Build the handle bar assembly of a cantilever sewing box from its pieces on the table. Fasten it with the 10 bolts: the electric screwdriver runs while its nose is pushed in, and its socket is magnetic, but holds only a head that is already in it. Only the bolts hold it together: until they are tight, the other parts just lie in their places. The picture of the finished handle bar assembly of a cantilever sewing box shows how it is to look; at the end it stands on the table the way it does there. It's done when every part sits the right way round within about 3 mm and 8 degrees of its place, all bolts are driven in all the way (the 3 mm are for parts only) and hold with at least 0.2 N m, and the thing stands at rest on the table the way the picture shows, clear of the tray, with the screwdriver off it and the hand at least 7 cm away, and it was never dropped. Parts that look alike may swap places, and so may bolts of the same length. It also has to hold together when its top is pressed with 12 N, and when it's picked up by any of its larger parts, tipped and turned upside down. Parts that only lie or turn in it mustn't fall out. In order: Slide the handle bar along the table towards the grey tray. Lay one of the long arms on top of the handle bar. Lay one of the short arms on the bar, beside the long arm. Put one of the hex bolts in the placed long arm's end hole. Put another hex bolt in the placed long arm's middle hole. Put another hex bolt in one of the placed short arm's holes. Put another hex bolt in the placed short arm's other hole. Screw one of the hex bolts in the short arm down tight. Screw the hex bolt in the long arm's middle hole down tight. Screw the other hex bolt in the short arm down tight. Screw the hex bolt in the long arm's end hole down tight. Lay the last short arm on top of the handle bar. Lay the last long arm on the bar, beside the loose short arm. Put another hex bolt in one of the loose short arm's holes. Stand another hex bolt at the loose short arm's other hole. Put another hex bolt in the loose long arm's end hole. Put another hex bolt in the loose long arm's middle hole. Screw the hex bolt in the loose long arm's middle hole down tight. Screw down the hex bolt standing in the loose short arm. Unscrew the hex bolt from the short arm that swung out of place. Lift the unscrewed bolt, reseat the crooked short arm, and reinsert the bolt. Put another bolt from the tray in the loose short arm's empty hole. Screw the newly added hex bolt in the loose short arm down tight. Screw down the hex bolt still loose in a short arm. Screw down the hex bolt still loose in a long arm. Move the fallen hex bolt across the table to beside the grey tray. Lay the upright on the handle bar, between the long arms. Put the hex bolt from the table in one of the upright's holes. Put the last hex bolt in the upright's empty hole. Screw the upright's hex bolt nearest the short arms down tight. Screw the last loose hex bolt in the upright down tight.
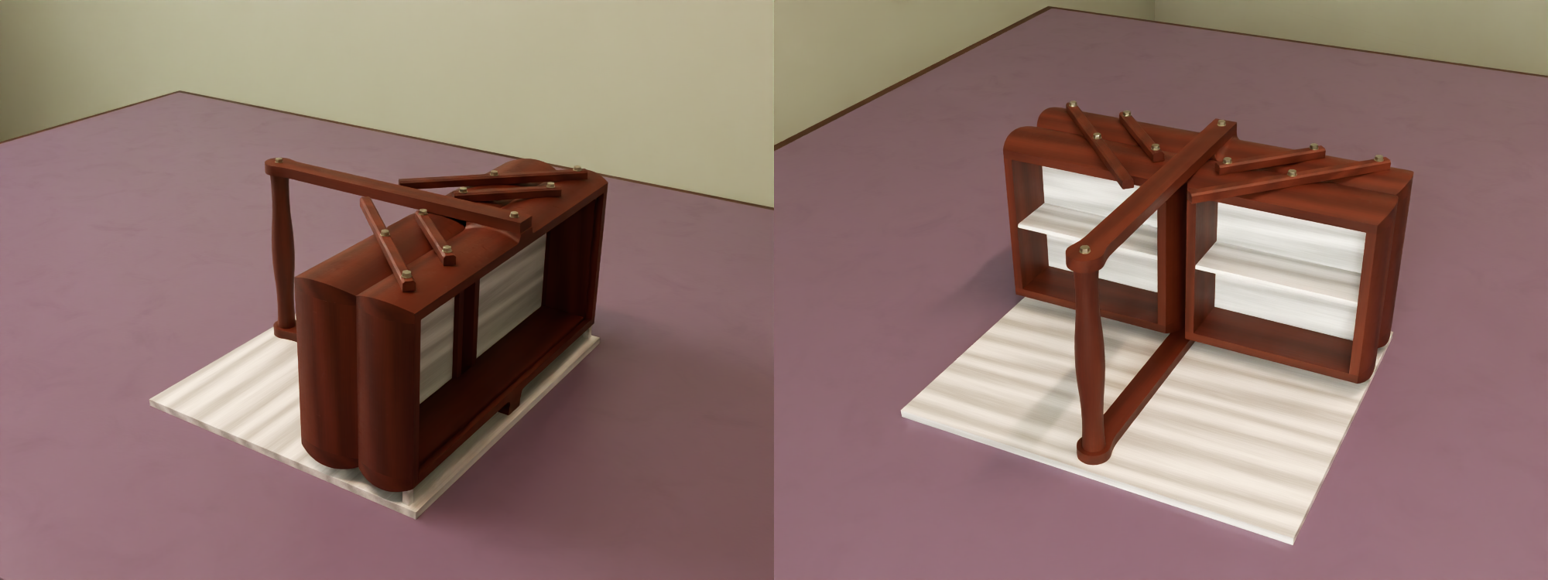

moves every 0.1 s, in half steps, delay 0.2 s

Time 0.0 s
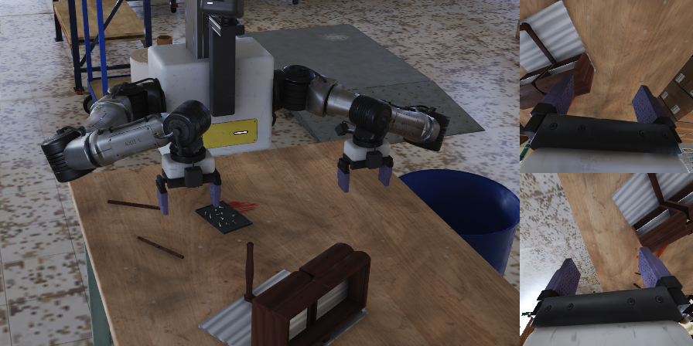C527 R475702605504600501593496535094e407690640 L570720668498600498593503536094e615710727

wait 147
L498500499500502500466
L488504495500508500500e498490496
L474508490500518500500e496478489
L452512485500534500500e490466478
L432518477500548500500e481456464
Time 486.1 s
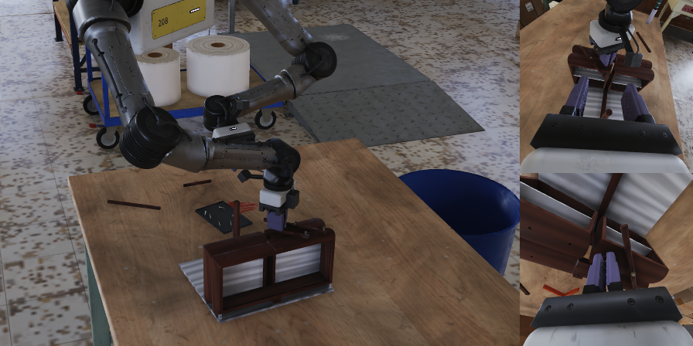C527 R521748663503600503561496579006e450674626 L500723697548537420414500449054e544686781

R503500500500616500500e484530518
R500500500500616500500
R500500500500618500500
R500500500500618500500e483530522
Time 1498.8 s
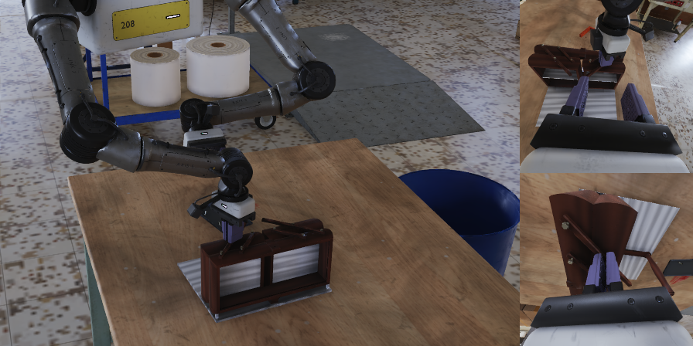C527 R493749652499600504456496590006e418676634 L480722687535537414407500463054e542687750

R502500501501620498500
R502500501500620500500
R502500501500618500500e490528526
R502500501501618498500
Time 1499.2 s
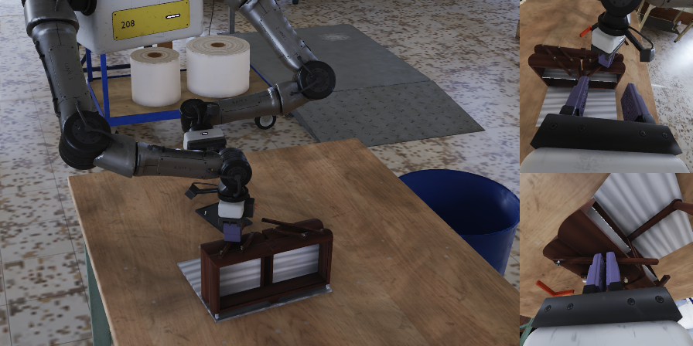C527 R495749651502600503543496590006e415683639 L480723687535537414407500463054e542687750

R502500501501620498500
R502500501500620500500
R502500501500618500500e494530534
R502500501500618500500
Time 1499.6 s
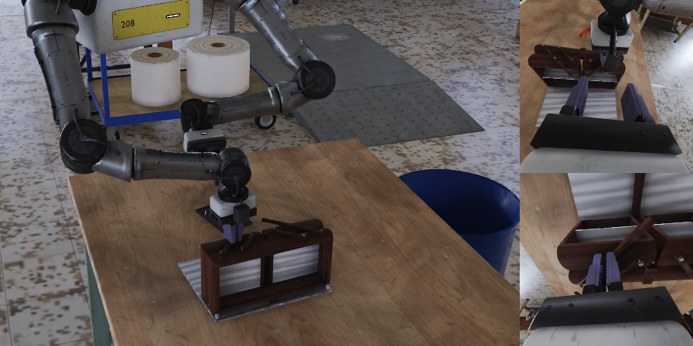C527 R495749649504600501597496523006e413690646 L480723687535537414407500463054e542687750

R502500501500618500500
R502500501498620499500e497530543
R502500501501620498500
R502500501501618498500
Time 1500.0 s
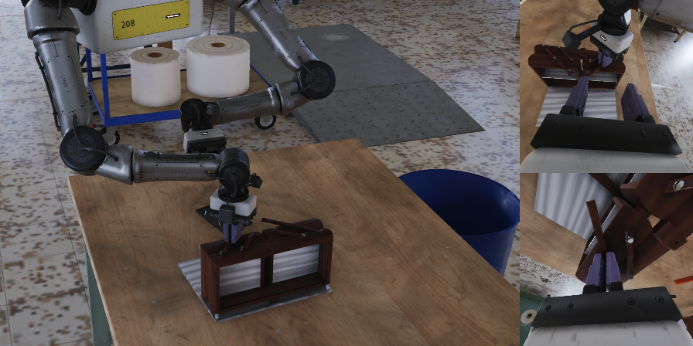C527 R494749648503600497579496438006e412696655 L480723687535537414407500463054e542687750

R502500501500574500515
R502498501500480500504e499494489
R502498501500408500500
R502498501501382498500
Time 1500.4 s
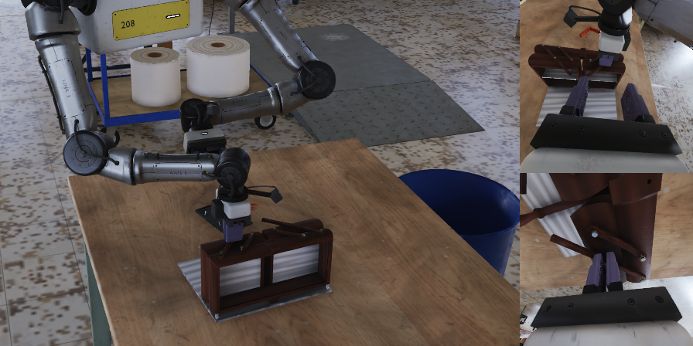C527 R493749648501600496538496408006e412699660 L480722687535537414407500463054e542687750

R502498501501380498500e500468449
R498500499500380500500
R498500496500380500500
R498500499500382500500
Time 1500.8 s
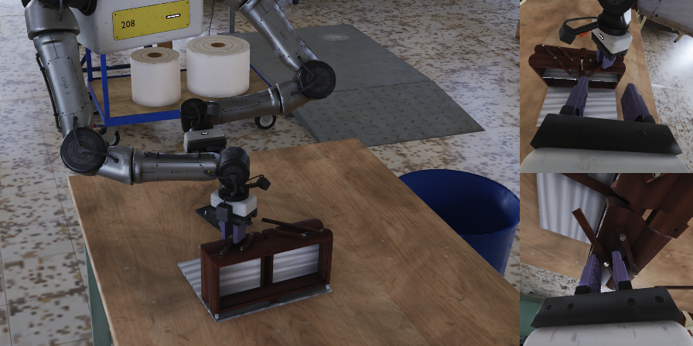C527 R495749649504600498595495469021e412693650 L480722688535537414407500463054e542687750

R498500499500382500500e507466461
R498500499502382501500
R501500498502380501500
R502500501500380500500
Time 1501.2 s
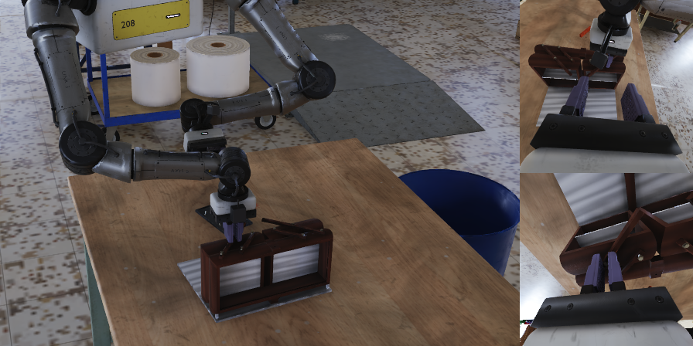C527 R495749650504600502577496564010e413686642 L480722687535537414407500463054e542687750

R500500500500382500500e512466471
R500500500500382500500
R501498498500380500500
R500498503500380500500
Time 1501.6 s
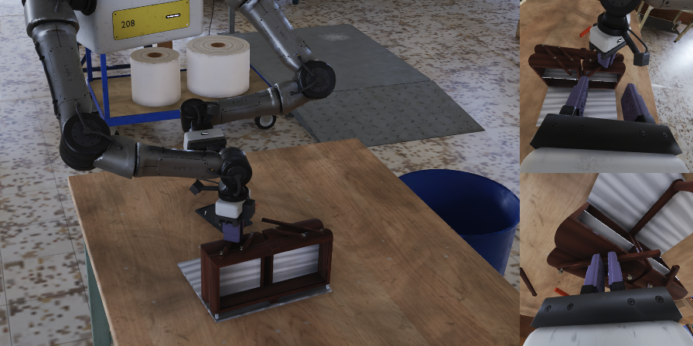C527 R495749652501600504510496599010e416679636 L480723687535537414407500463054e542687750

R499500502500382500500e516466479
R500500500500382500500
R501500498500380500500
R500500500502380501500
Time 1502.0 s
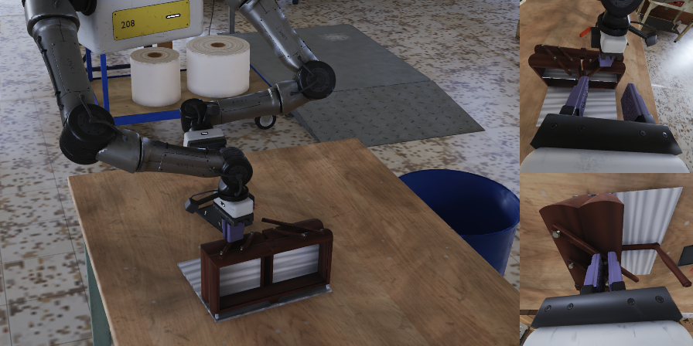C527 R493749652498600503428496570010e419672631 L480723687535537414407500463054e542687750

R500500500500382500500
R501500498500382500500
R500500500500382500500e519470490
R500500500500380500500
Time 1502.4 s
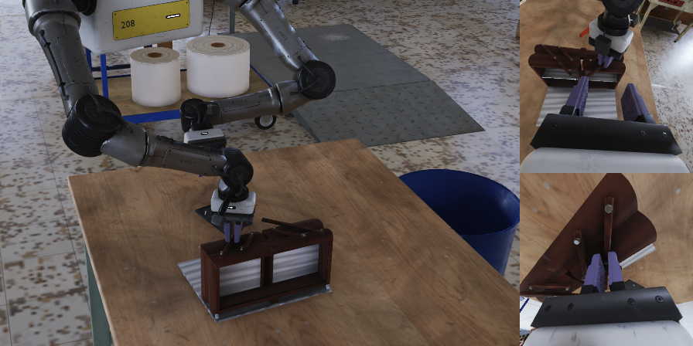C527 R492749651496600500403496476010e422666629 L480723687535537414407500463054e542687750

R500500500500380500500
R500500500500382500500
R500500500500380500490
R500500500500380500500e520474496
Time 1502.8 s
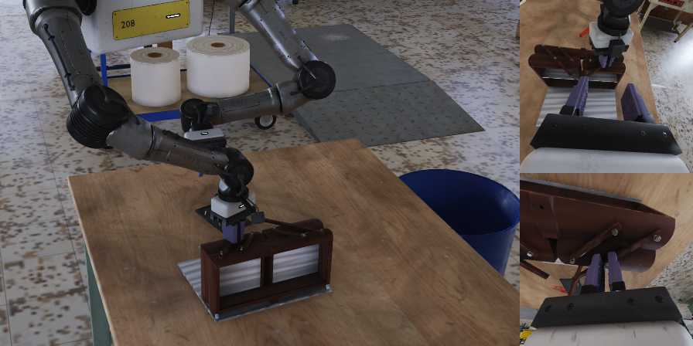C527 R492749649498600497458496410010e426661628 L480723687535537414407500463054e542687750

R500500500500404500500
R502500501500450500500
hold
hold
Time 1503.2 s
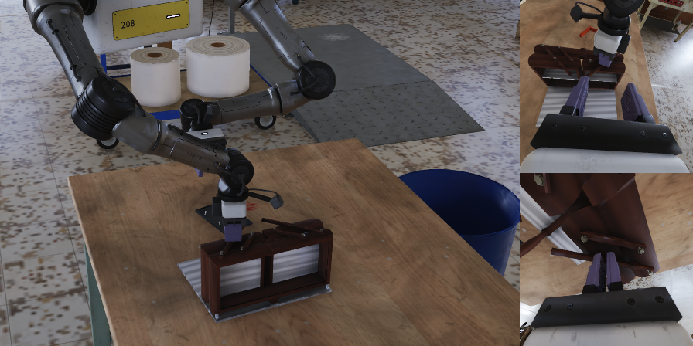C527 R493749648501600496521496402006e429657627 L480723687535537414407500463054e542687750

hold
hold
hold
hold
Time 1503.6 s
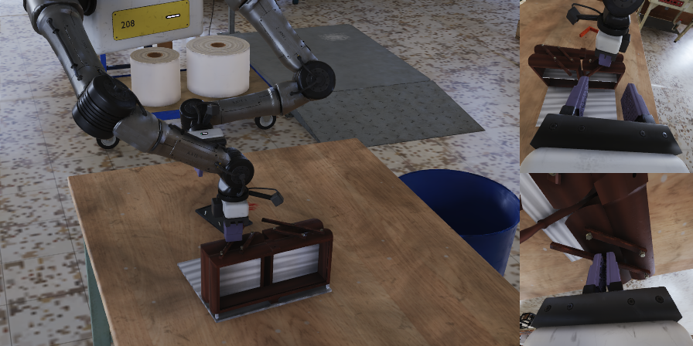C527 R493749648501600496523496403006e429657627 L480722687535537414407500463054e542687750

hold
hold
hold
R502500501501506498500
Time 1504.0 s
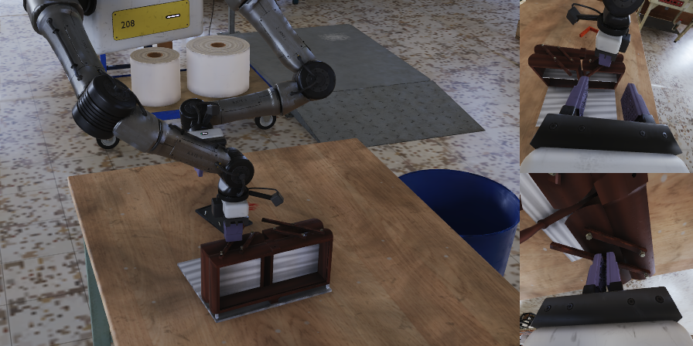C527 R493749648500600496523496403006e429657627 L480722687535537414407500463054e542687750

R502502501501544498500
R502502501500592500500
R502502501500614500500
R500502503500620500500e486522504
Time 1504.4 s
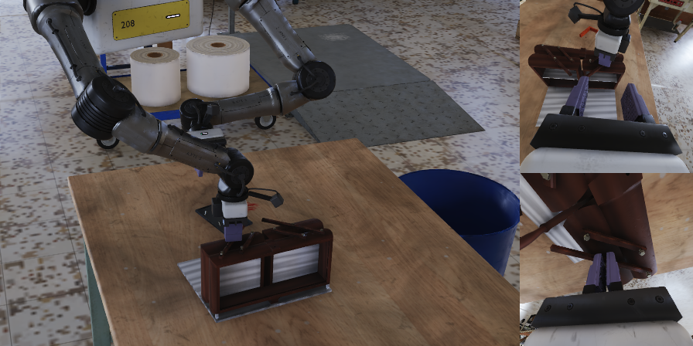C527 R493749648500600496501496400006e427659627 L480722687535537414407500463054e542687750

R500502503501620498500
R500502503501620498500
R500502503500620500500
R502500501500622500500e486524509
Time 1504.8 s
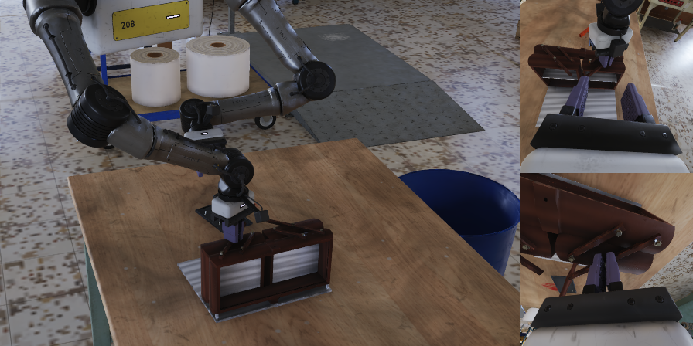C527 R492749649497600498423496436006e424664628 L480722687535537414407500463054e542688750

R502500501501620498500
R503500503501620498500
R503500503501620498500
R503500503501620498500e487528515
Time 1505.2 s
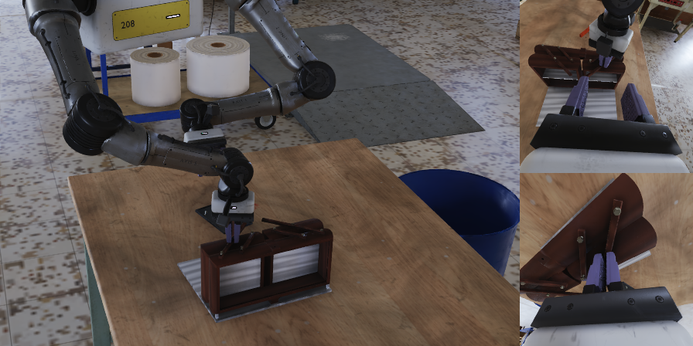C527 R492749651496600501405496531006e421670631 L480723687535537414407500463054e542688750

R503500503501620498500
R503500503501622498500
R503500503501622498500
R503500503501620498500e487530521
